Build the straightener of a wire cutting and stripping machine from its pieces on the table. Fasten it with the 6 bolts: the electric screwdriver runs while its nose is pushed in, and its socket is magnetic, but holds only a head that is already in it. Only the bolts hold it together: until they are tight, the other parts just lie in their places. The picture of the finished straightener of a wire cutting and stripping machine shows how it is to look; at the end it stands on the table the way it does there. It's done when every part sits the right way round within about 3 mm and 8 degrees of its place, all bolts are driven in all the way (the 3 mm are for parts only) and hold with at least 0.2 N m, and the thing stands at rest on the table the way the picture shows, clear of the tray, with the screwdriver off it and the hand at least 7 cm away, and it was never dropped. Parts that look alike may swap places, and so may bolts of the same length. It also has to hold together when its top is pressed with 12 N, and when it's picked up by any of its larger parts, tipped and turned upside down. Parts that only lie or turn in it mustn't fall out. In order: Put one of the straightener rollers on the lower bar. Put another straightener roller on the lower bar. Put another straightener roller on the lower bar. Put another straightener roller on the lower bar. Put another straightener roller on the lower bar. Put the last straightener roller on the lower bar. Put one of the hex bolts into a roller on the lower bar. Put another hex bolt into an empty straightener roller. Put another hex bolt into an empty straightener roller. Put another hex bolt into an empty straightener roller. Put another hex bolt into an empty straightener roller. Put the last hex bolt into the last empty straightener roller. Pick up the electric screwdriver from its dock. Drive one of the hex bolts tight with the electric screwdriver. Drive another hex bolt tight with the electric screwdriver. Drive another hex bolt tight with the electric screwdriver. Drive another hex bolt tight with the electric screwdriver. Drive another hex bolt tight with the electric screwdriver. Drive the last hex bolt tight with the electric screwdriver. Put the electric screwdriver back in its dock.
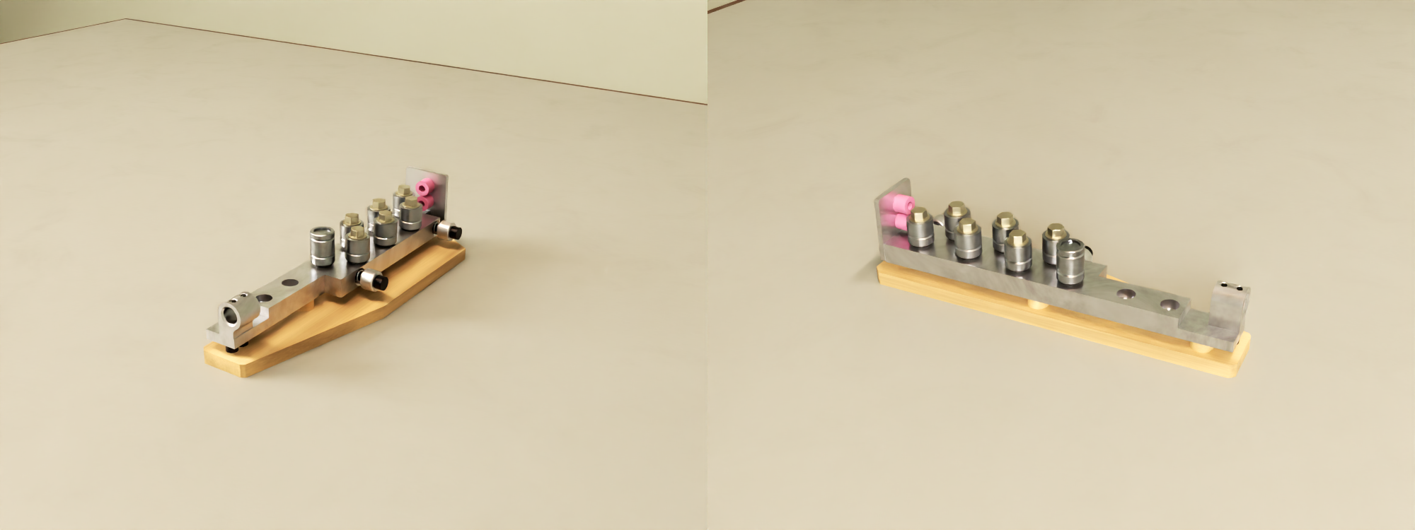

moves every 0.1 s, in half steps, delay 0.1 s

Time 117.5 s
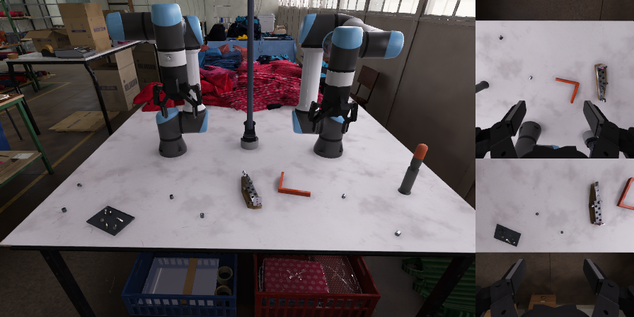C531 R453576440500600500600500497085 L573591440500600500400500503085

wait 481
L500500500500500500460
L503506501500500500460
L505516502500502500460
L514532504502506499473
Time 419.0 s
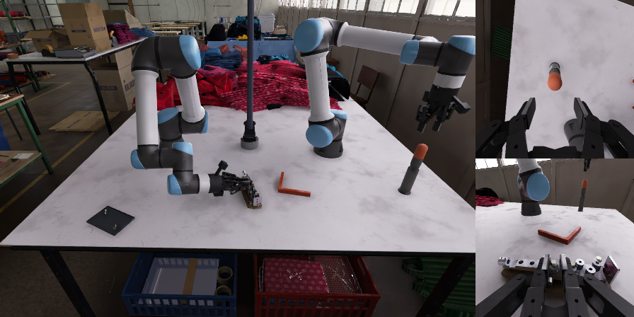C531 R505655461592521533534500406017 L672600463500600500403500477060

R472480490502500504503
R454486486507502512503
R434494483514504522503
R414498483521506534496
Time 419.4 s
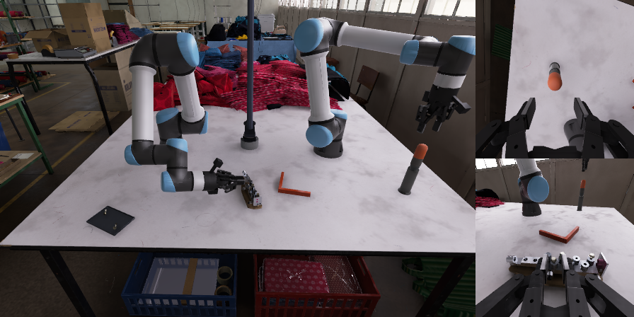C531 R496652458591525532532505405020 L672600463500600500403500477060

R399500481524508541500
R394502480525512546500
R395504477523514547500
R398502475523516547500
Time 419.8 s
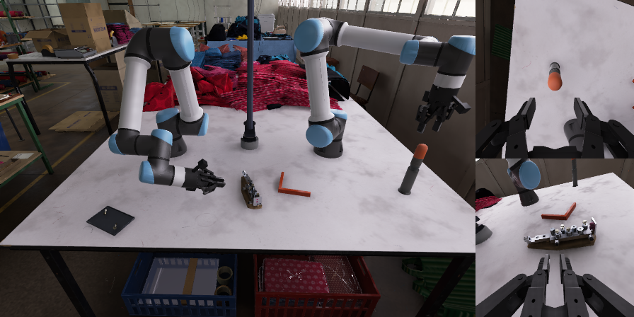C531 R477652455585543532522527406016 L672600463500600500403500477060

R397502473521520548500
R396506472520522546500
R396508472517522545500
R396508472515524544500
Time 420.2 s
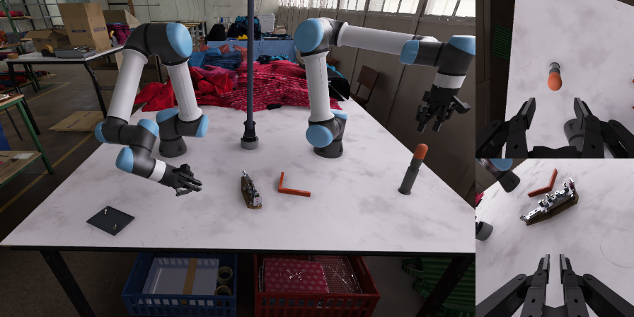C531 R455652449571564529496545411016 L672600463500600500403500477060

R396506472515528544500
R395508472513530545500
R395510472510530544500
R395512472507532544500
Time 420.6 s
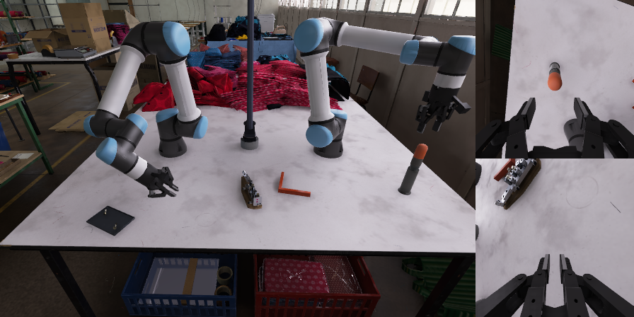C531 R432654444554581524463548421016 L672600463500600500403500477060

R392514472507534542500
R390512473504534541500
R387510472502536542500
R389508471499536541500
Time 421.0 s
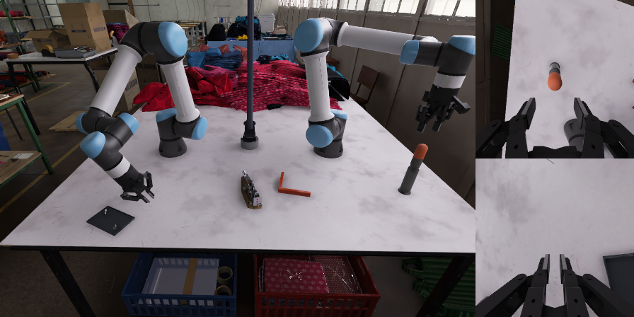C531 R406657437531594517429534439016 L672600463500600500403500477060

R390508468497536540500
R395506472496536539500
R400506479494532535500
R421504483494524526500
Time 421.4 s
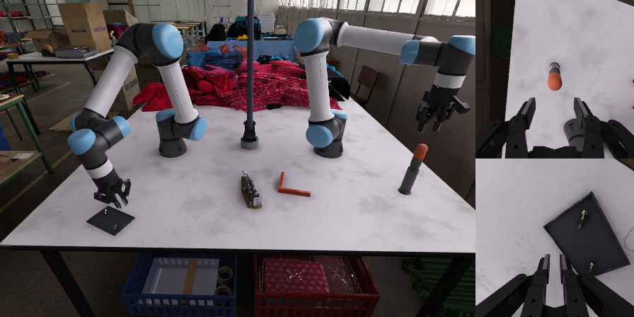C531 R385658432510599511410514458016 L672600463500600500403500477060

R441502486495514516500
R460500489496508509500
R477500494
R491500496499500503500
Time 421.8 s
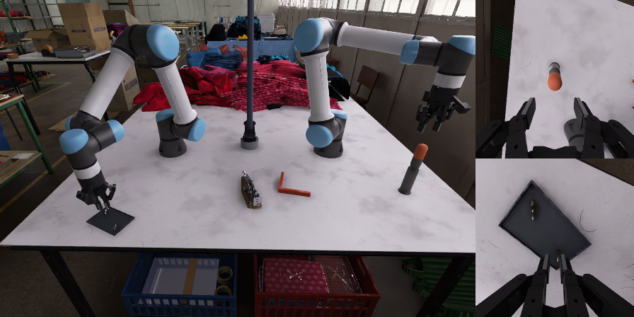C531 R372658429499600507405501470016 L672600463500600500403500477060

hold
hold
hold
R500500500
hold
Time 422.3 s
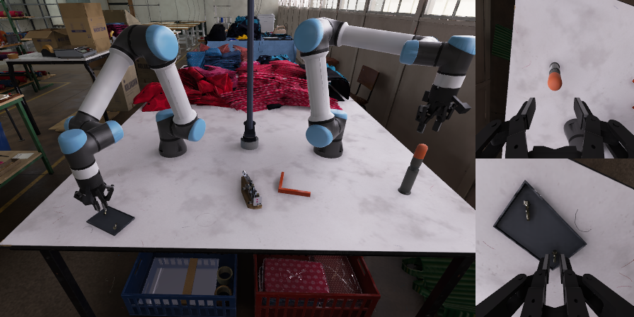C531 R370658429498600507405500470016 L672600463500600500403500477060

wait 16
R500502500
R499510503
R499518503
R499526503503500501500
R500528500
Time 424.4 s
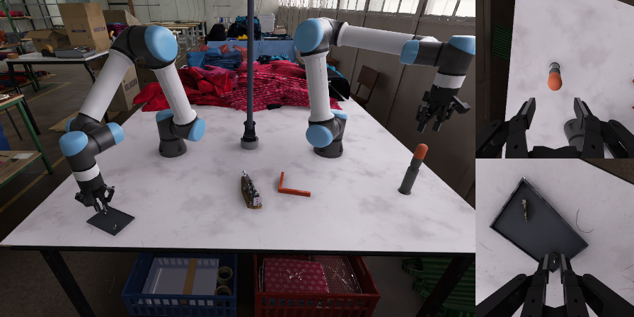C531 R370661429498600507405500470016 L672600463500600500403500477060

R500524500
R500516500
R500512500
R500508500498500501494
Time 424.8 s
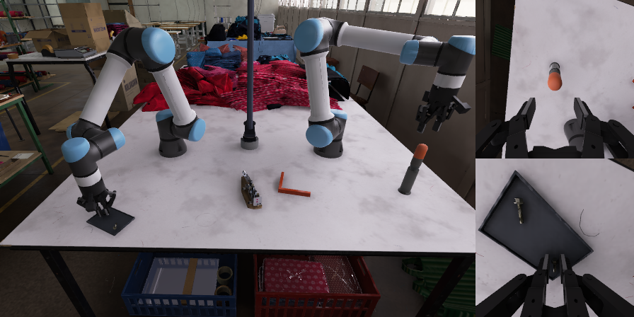C531 R370666429498600508405500470016 L672600463500600500403500477060

hold
hold
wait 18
R498494501
R498488501
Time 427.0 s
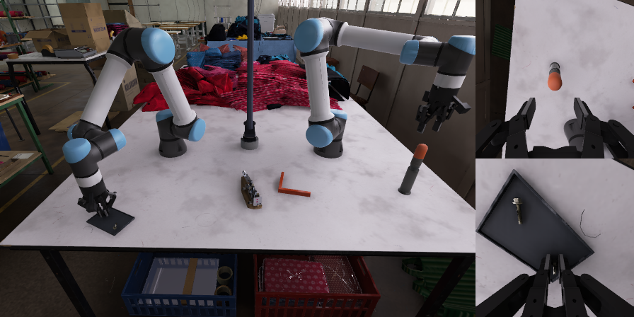C531 R370666429497600508405500470011 L672600463500600500403500477060

R500482500
R505480502500498500500
R522474502501488502500
R537470505500476504500
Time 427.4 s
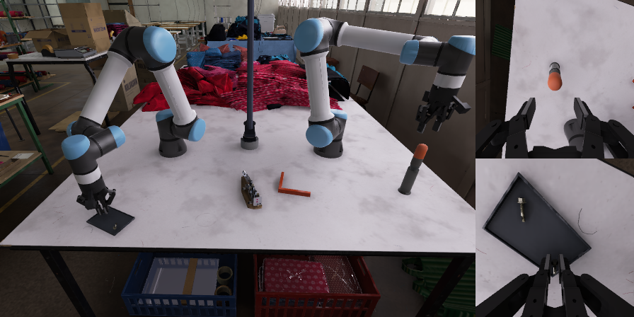C531 R371662430497600507405499468011 L672600463500600500403500477060

R549472508500460509500
R558478510502446512500
R560480511503440514500
R562482510505438513500
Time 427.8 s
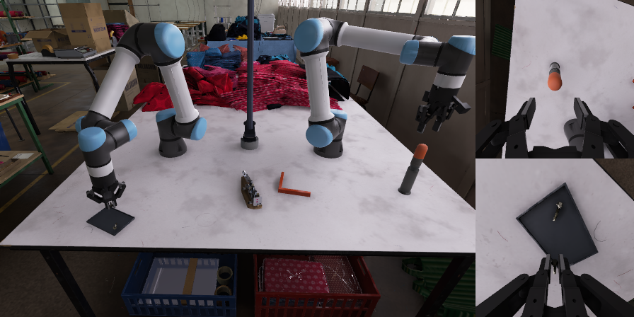C531 R381657431489599506417494444011 L672600463500600500403500477060

R560486511508438514500
R561490513508440516500
R564492509511440517500
R566492508513440516500
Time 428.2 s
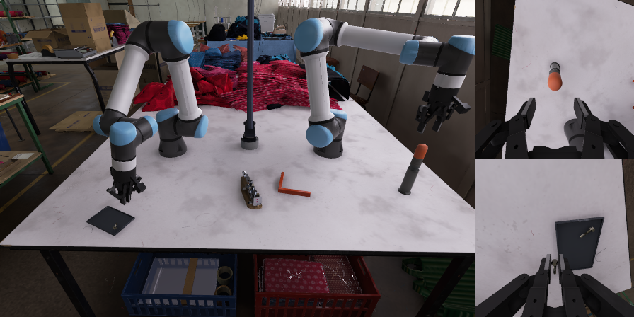C531 R396653434474597502458491410011 L672600463500600500403500477060

R565494511514440518500
R566494513516440517500
R566494510518442517500
R566492510521444518500
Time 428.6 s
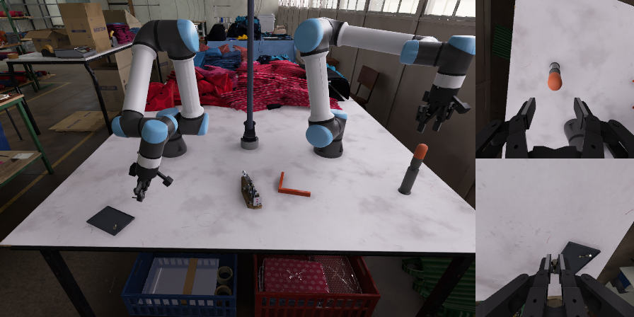C531 R408652435463593498497497400011 L672600463500600500403500477060

R566494508522444520500
R565496506524444519500
R563496507526446520500
R561494508526448520500
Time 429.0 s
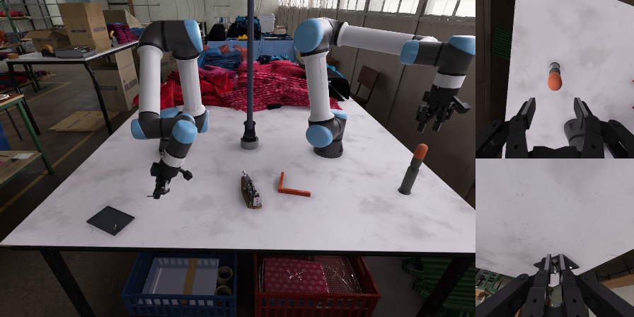C531 R423651437451587495539516409011 L672600463500600500403500477060

R562496510527448522500
R563494512530450522500
R566496513533450523500
R567496512535452522500
